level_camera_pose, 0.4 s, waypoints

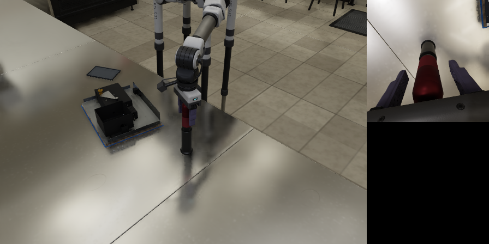R 10 684 849, -1 100 -1, -45 0 89, 70. Base. Camera 856, 0 64 77, 100 0 0
R503671462499600499455500589070 B500500500

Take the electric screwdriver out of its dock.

R503671462499600499455500589013
